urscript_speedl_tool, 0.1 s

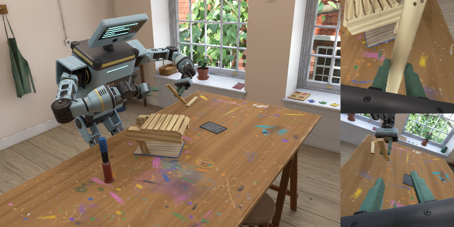R -128 563 1598, 64 31 70, 74 -50 -44, 49. L 13 677 1835, -42 53 -74, -72 30 62, 27. Base. Camera 868, -2 40 92, 100 6 0

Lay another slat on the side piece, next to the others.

speedl(in_tool([0.039, 0.018, 0.039, -0.19, 0.63, 0.03]), a=5) # right
rq_move(145) # right
speedl(in_tool([0.168, -0.078, 0.163, 0.08, 0.61, 0.24]), a=5) # left
rq_move(255) # left
set_base([0.000, 0.000, 0.00])
